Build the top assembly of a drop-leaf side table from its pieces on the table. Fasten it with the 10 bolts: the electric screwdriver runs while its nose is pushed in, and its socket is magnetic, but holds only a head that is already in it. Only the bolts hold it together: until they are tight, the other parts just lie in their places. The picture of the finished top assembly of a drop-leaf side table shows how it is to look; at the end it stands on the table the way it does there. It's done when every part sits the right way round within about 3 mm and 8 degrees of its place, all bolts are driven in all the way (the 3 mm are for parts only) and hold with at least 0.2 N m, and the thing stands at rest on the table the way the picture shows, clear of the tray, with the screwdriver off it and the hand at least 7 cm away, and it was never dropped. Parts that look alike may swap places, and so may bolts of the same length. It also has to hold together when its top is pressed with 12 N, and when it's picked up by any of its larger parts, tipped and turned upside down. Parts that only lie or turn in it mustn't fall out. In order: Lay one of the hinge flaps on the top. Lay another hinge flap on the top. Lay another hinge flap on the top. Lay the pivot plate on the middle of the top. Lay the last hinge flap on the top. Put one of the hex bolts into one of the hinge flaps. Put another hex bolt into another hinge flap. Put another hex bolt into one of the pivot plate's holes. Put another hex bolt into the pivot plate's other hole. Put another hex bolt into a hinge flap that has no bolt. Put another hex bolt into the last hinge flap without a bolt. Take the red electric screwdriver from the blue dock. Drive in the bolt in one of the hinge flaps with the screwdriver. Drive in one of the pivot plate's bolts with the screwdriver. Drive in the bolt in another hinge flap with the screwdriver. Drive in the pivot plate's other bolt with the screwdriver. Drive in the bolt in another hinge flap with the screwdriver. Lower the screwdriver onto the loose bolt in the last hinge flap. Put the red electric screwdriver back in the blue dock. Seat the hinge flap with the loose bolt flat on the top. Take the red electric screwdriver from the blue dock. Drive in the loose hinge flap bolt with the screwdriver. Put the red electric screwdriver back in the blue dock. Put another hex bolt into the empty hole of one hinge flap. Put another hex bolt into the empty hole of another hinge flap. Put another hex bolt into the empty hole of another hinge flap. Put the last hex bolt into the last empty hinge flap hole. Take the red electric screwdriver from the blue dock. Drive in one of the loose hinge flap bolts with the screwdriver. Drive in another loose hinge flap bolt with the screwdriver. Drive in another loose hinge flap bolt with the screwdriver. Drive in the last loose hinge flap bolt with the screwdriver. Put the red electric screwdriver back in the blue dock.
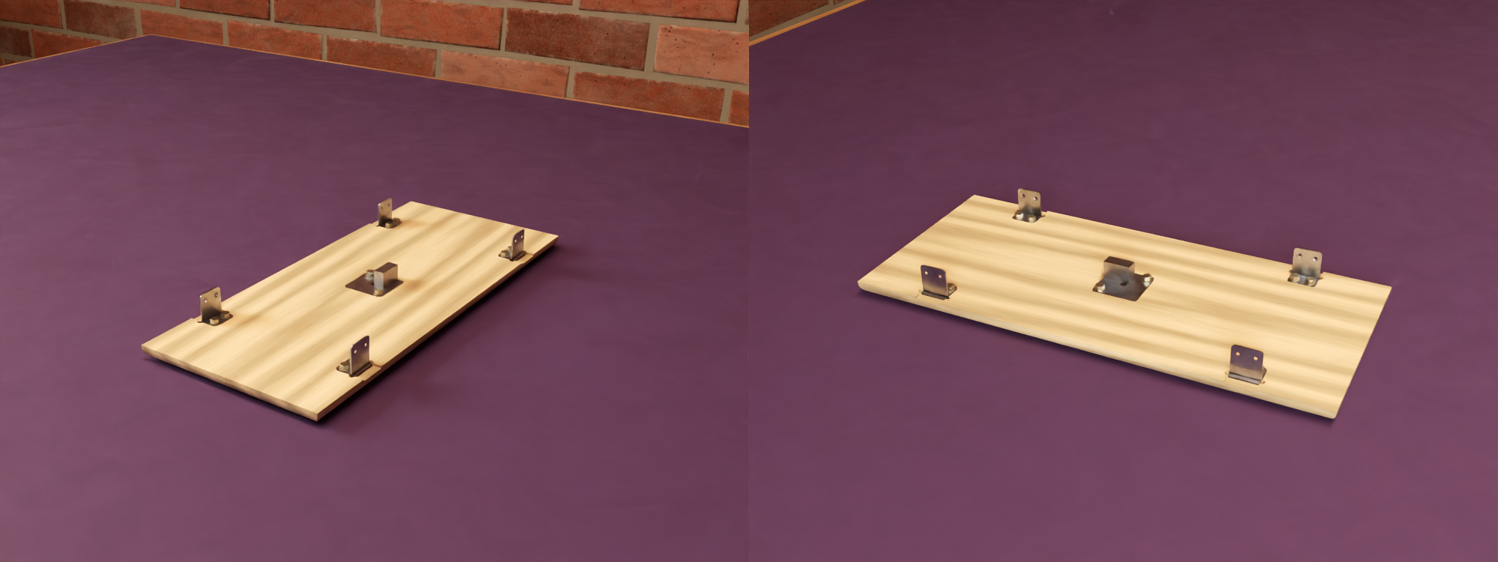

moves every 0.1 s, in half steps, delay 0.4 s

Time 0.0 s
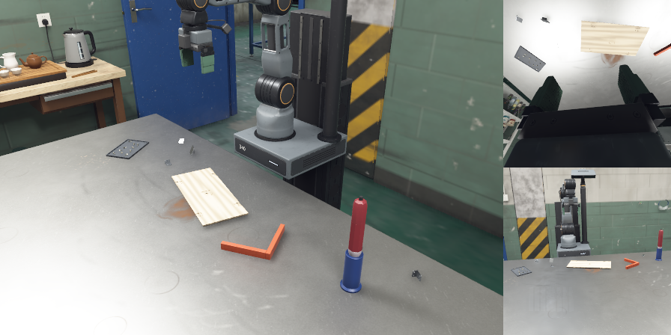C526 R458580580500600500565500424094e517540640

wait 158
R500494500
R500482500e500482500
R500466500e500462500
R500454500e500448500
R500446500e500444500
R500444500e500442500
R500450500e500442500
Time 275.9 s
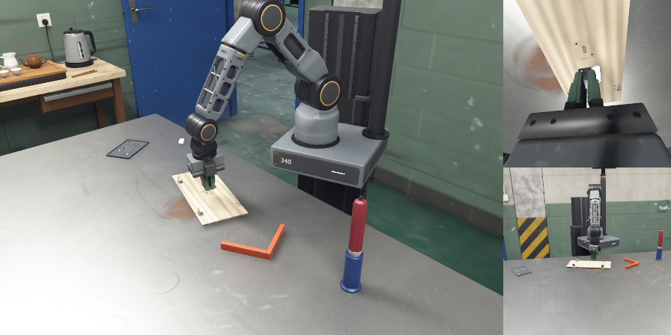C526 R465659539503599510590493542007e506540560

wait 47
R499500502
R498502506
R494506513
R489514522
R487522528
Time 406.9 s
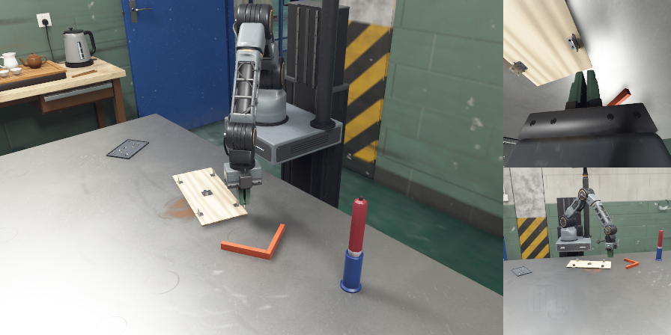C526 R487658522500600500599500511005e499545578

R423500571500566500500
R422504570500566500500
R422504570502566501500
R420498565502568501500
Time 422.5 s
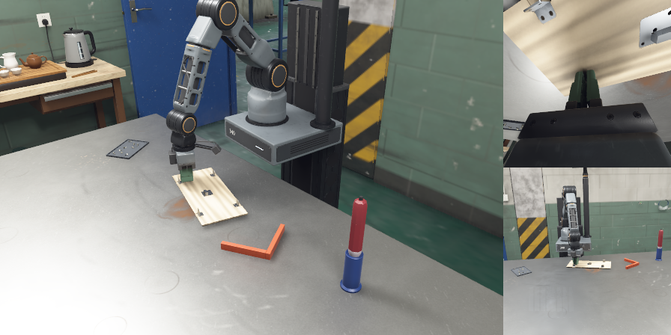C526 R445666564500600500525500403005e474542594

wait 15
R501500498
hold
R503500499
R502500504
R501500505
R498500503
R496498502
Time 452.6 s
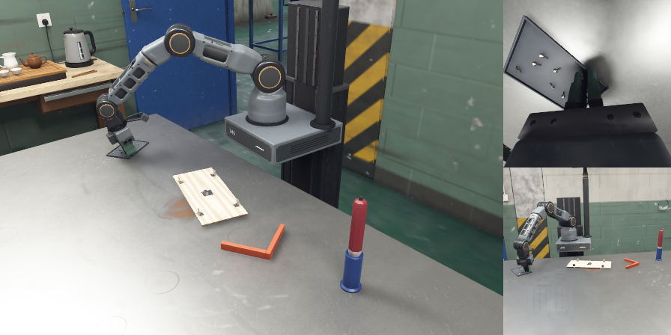C526 R386669621523596515556500417007e440568623

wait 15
R500492500
R500482500
R508466495501496498500
R519452488502492497500
R542456469506480494500
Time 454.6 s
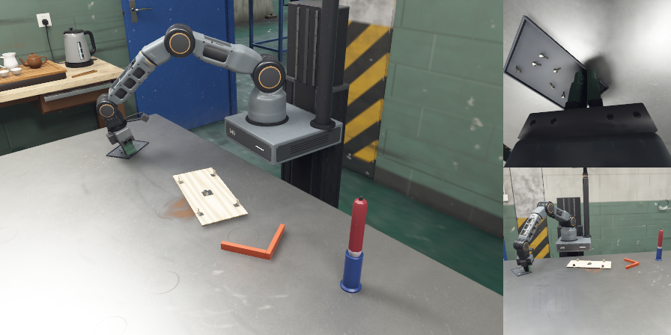C526 R386668621523596515556500417006e440568623

R562472450509470489500
R573488439513464487500
R573494439515460486500
R573496439515460486500
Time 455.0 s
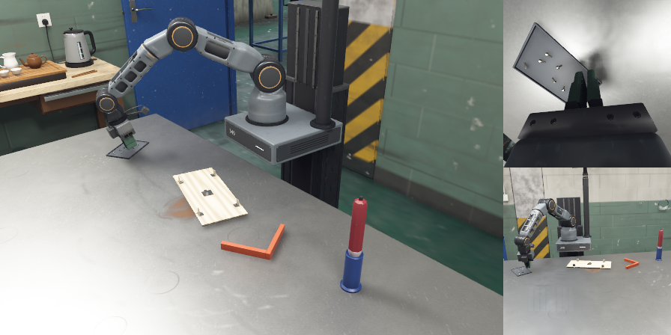C526 R390660618524595519562500421006e444560621

R571496438516460489500
R571496438515462490500
R572494436517462491500
R574496437518462492500
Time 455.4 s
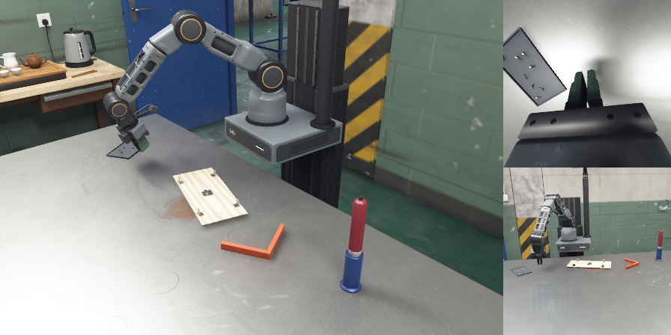C526 R404658607525591534579500439006e449556612

R574498437518460492500
R571496438517460494500
R569494438518462497500
R570494439519462499500
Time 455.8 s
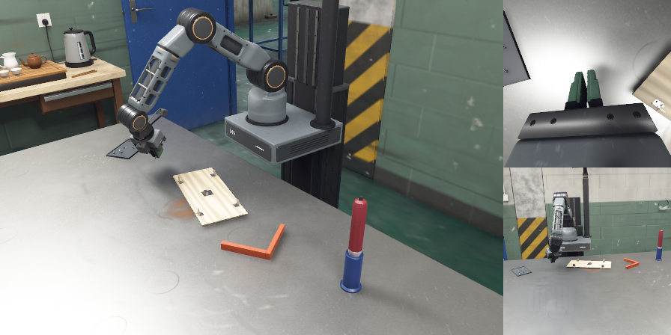C526 R421657591518583554595500468006e459553597

R570496439519460499500
R568496440519462499500
R564496438518462501500
R566496435517462503500
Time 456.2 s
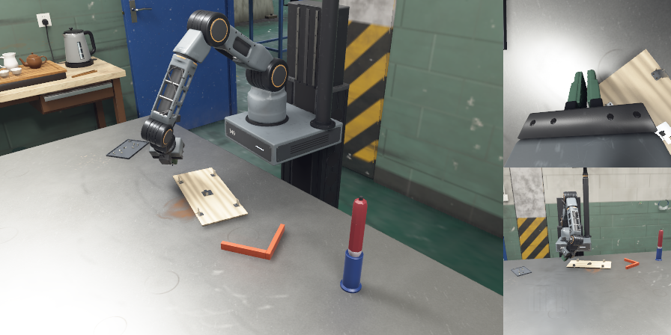C526 R435655579504575566600500494006e467552588

R569494434518462506500
R568494431518462506500
R566494427517460507500
R565496429516460509500
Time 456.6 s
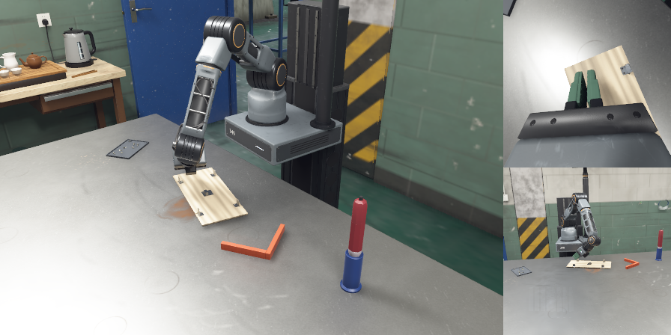C526 R451654564479564574596500527006e484556574

R568496428517462510500
R569494429516462512500
R567496433513460513500
R567496433513460513500
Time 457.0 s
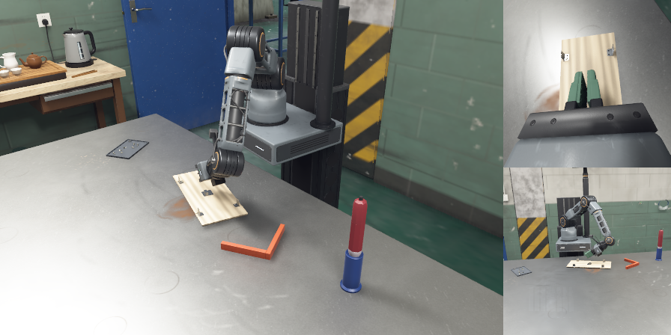C526 R465653549454552572584500554006e499561565

R567496433512462514500
R567494433510460515500
R566490432509460517500
R563490428509460517500
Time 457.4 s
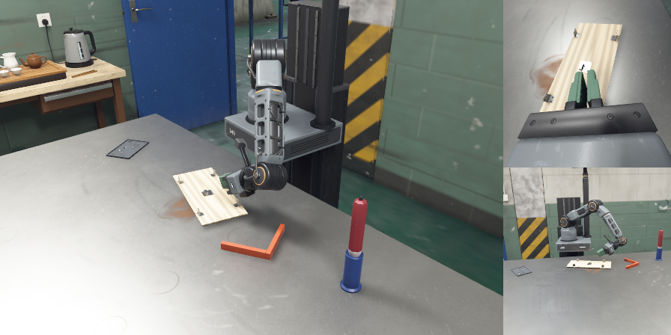C526 R480652533430539560565500576006e514570560

R566494423507460516500
R569494422506460517500
R568494424505460519500
R562504430503462518500
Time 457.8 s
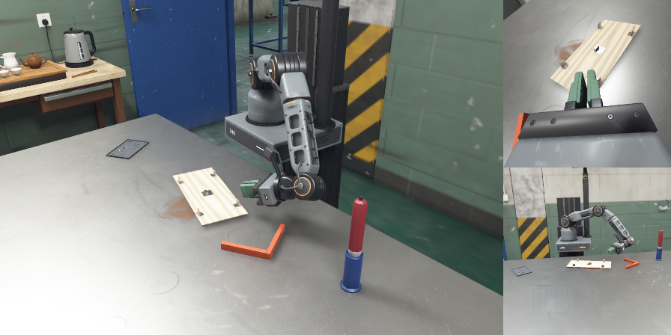C526 R493650520413527542543500590006e524576559

R557516438501468514500
R538532460501478510500
R515542483500490504500
R500536496
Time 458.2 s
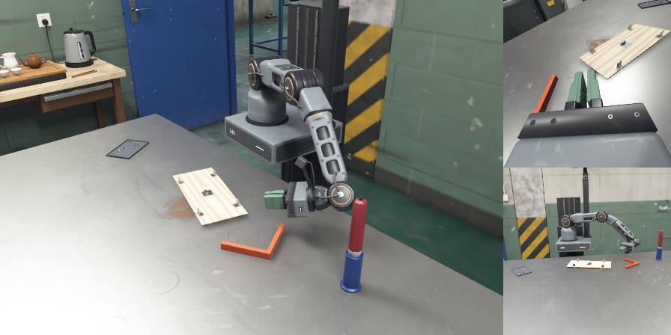C526 R509649503402514515515499599006e535588559

R498524499
R500512500
hold
hold
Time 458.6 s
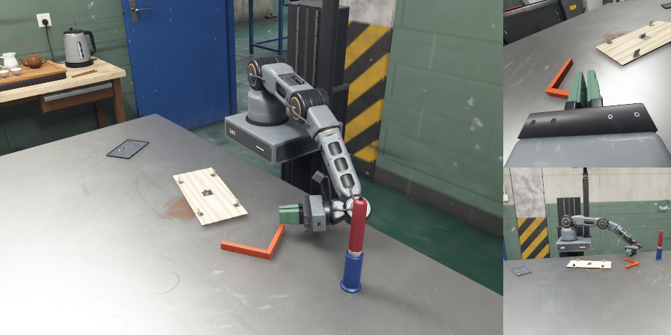C526 R516657496400508503503500600006e540605560

hold
R498500499
hold
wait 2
R502502501
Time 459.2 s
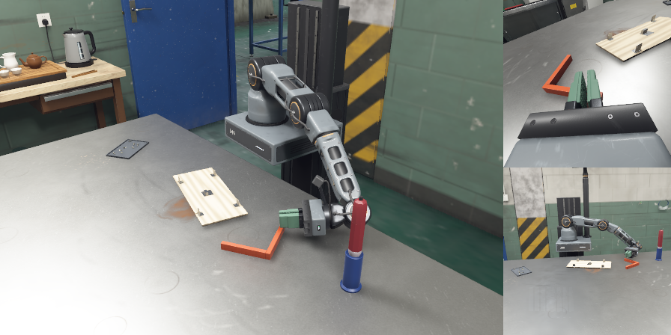C526 R516658496400508502502500600006e540607560

hold
R499504502
R499504502
R501504503
R502504501
R502506501
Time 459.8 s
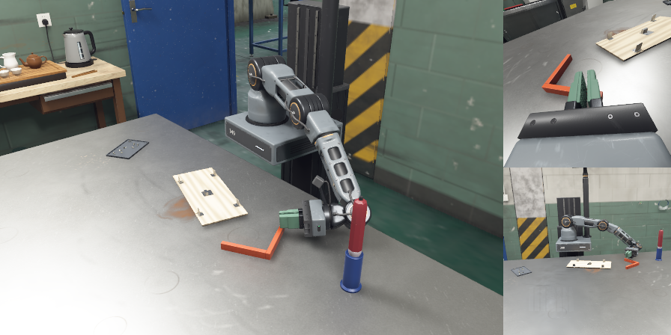C526 R516659496400508502502500600006e540607560

R500500500
hold
hold
hold
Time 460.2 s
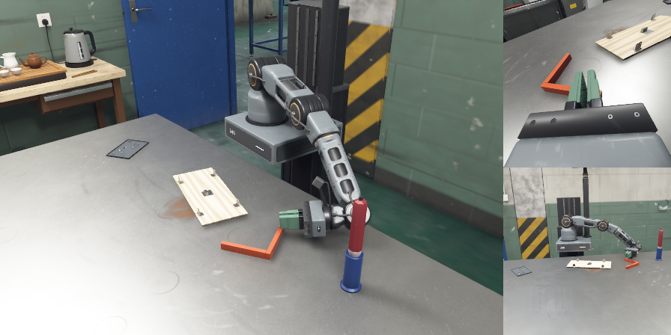C526 R516659496400508503502500600006e540608561

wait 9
R500500500500500500514
hold
hold
hold
hold
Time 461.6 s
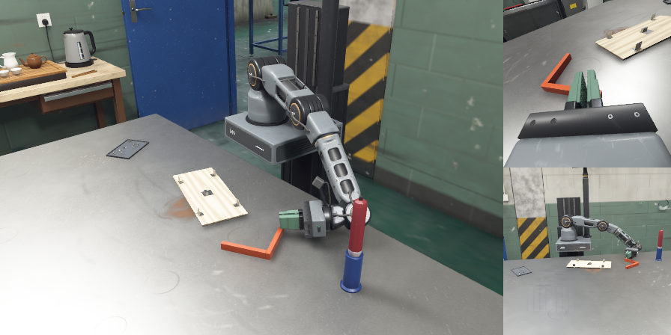C526 R516659496400508502502500600006e540608561

hold
R500500500501500498500
R497498501501500491500
R497498501499500481500
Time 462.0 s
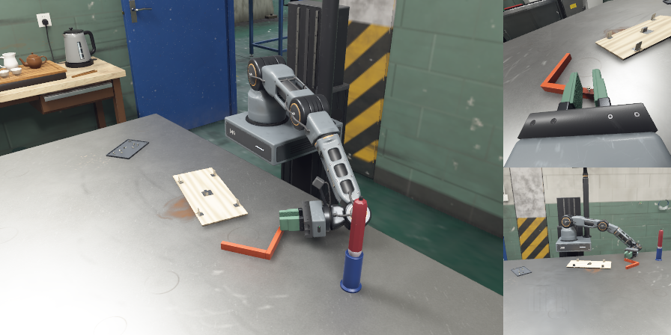C526 R516659496400508502502500600020e540608561

R495498501498502464500
R495500501497504450500
R493498500496508440500
R495498501496510435500
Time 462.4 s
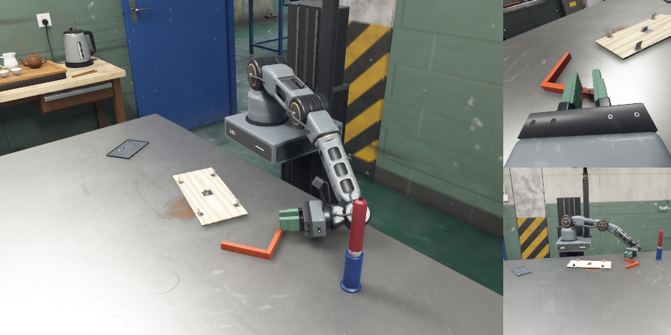C526 R516659496401512502502499600020e540603560

R496500502496514432500
R499502502493518433500
R503502499490520434500
R507502500488522437500
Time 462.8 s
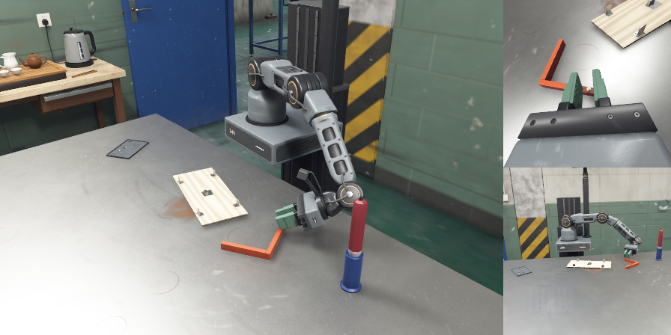C526 R514659497413548506506500600020e535584560

R511506497485526438500
R516510496483528441500
R520512493482526448500
R519510491482524455500
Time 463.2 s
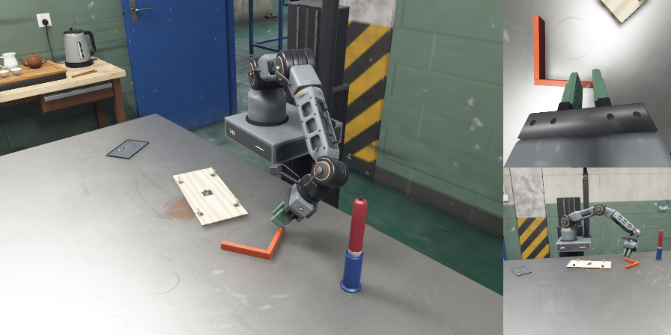C526 R515660497447584511520500598020e525570562

R514508492487518467500
R510506494492512482500
R505504499496506491500
hold
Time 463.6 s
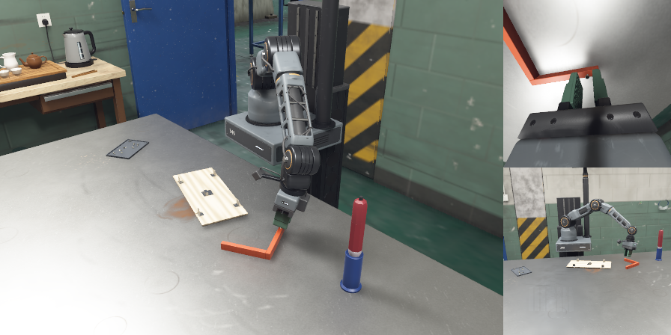C526 R518662496483598506537500593020e519565563

hold
hold
hold
hold
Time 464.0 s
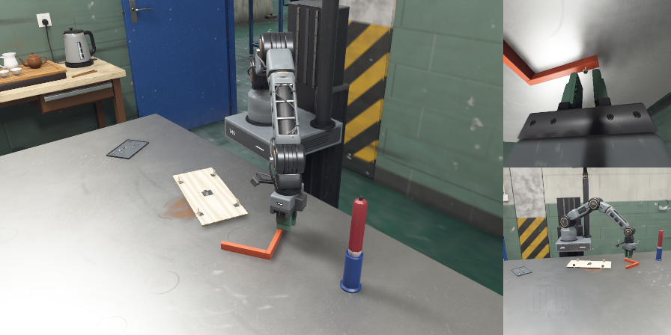C526 R520663495500600500546500589020e516563563

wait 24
R500500500500500500496
hold
hold
hold
R500500500500500500496
hold
R500500500500500500497
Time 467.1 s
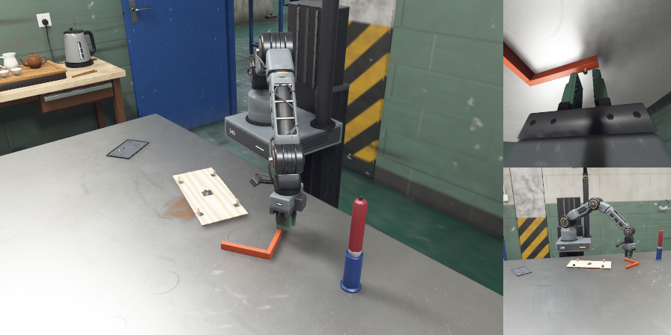C526 R520663495500600500546500589016e516563563

hold
R500500500500500500497
hold
hold
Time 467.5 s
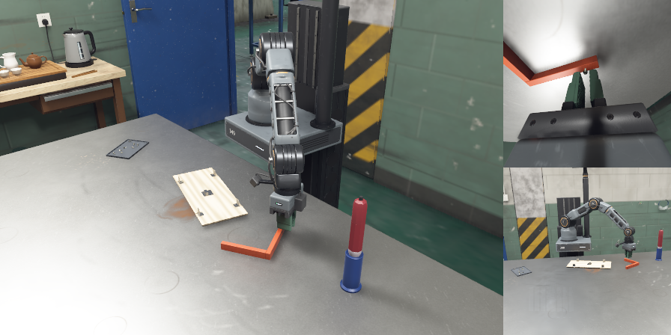C526 R520663495500600500546500589008e516563563

hold
hold
hold
hold
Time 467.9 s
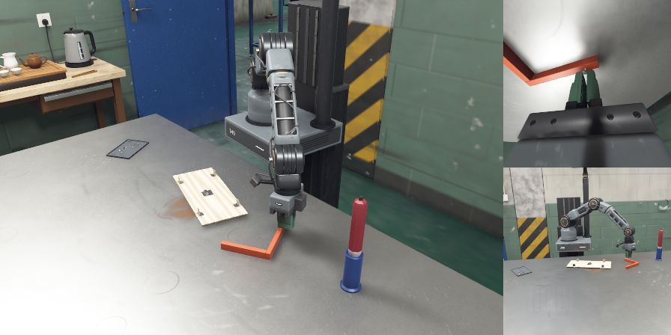C526 R520663495500600500546500589005e516563563

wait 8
R499494502
R499486502
R489480515500512500500
R471482534500530500500
R452488553500548500500
R442496568500560500500
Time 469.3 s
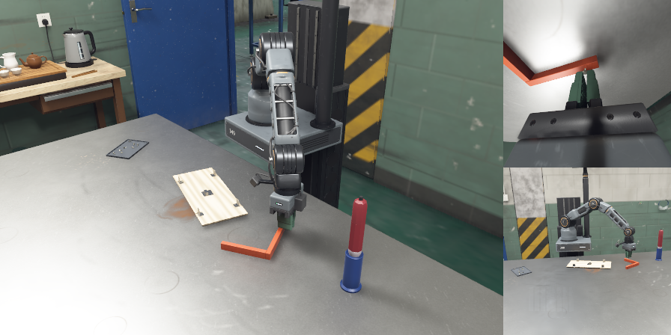C526 R520663495500600500546500589005e516563564

R439498576502564501500
R440498578502564501500
R440498578500566500500
R437498576500566500500
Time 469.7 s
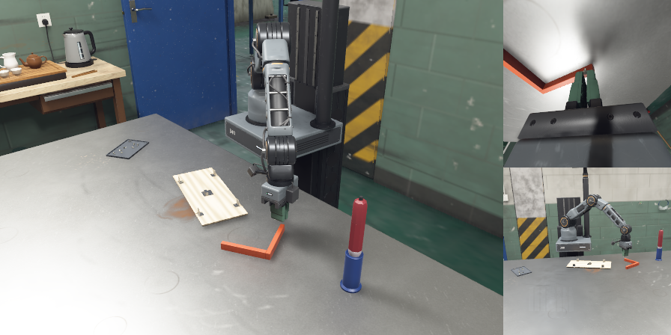C526 R513660503500600500567500574005e511553569

R435500575502564501500
R434502573503564499500
R436500569500564500500
R438498570500566500500
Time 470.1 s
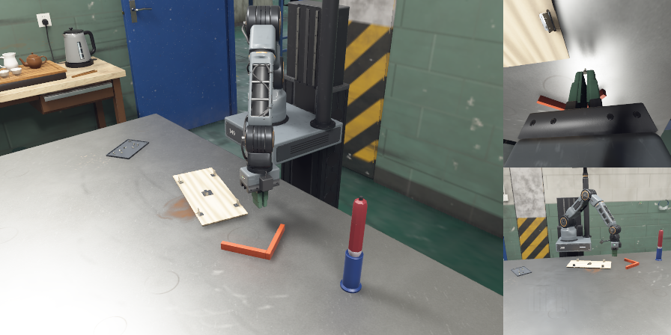C526 R501659518500600500592500539005e506546575

R439496573502564501500
R436496574502564501500
R435498575500566500500
R437500576500566500500
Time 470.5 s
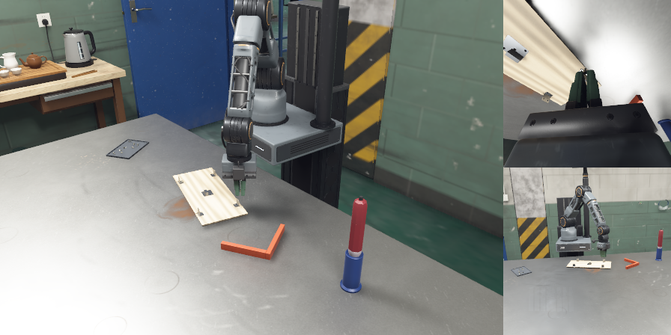C526 R486659536500600500599500485005e497539584

R439500576502564501500
R442500575502564501500
R445498570502562501500
R448498560502556501500
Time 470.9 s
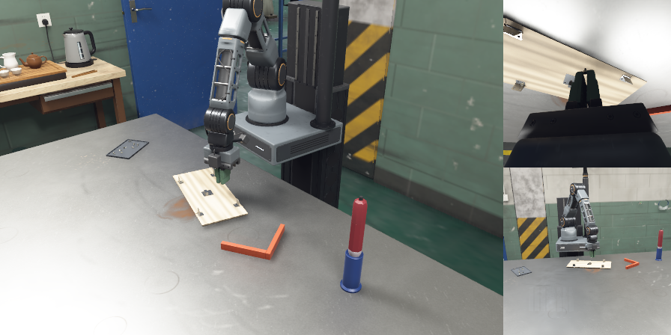C526 R474659550500600500583500445005e492536590

R459500546500542500500
R472500532500528500500
R484500519502514501500
hold
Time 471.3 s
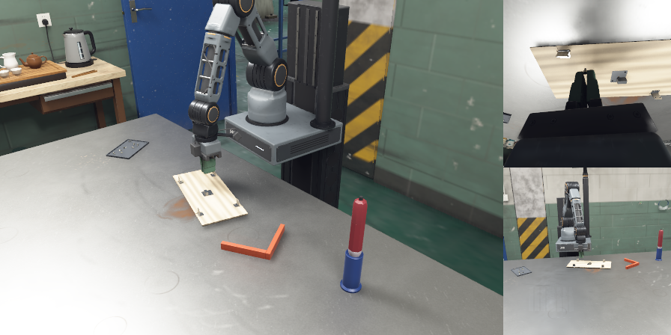C526 R462658566500600500548500412005e485534598

hold
R500500500500500500500
hold
hold
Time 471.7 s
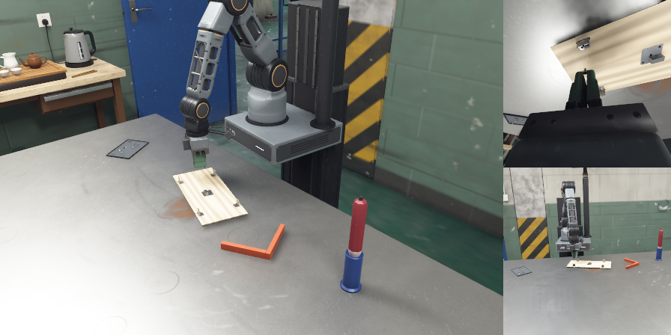C526 R455658574500600501526500403005e482533602

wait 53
R504500500
R514500504
R526502506
R528508507
R519518504
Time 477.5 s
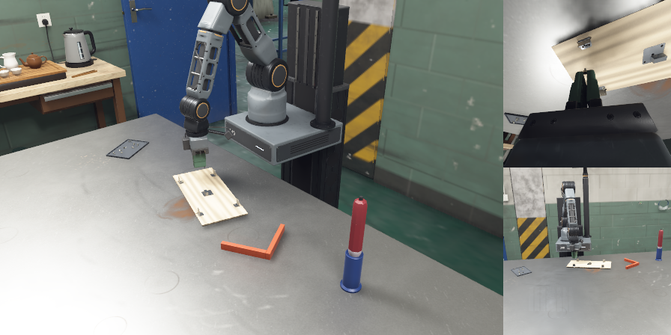C526 R455658574500600501526501403005e482533602

R508524502
R502526501
R500520500
R498512499
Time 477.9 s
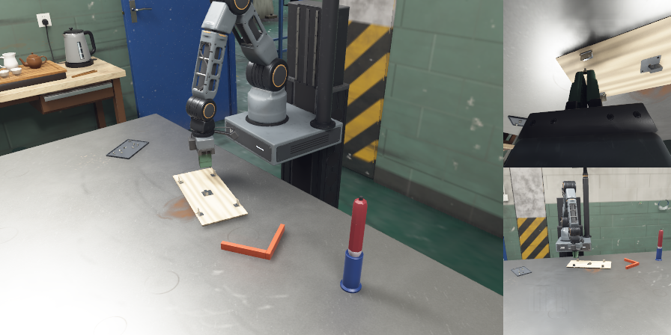C526 R460660575500600501526501403005e483533601

R500506500
R500502500
hold
hold
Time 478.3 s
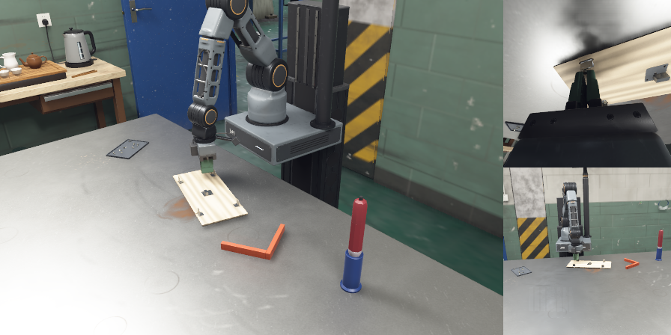C526 R460665575500600501526501403005e481536598

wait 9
R502500501
R502502501
R500504500
R498504499
R499504502
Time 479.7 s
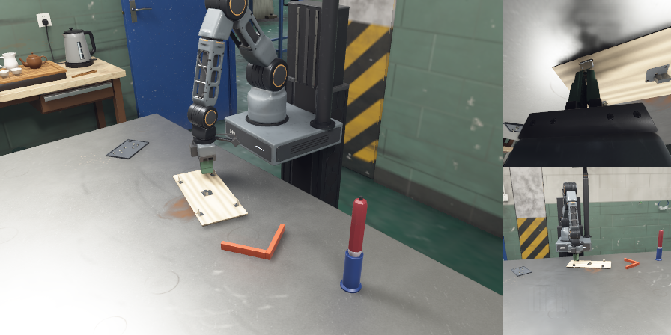C526 R461665575500600501526501403005e481536598

R499506502
hold
R500504500
R502504501
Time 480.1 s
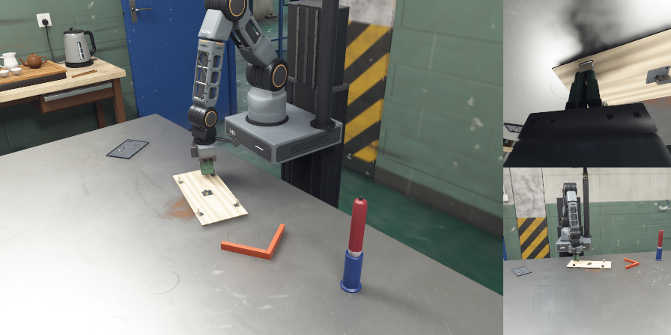C526 R460666576500600501526501403005e480537598

R502504501
R502504501
hold
R501504503
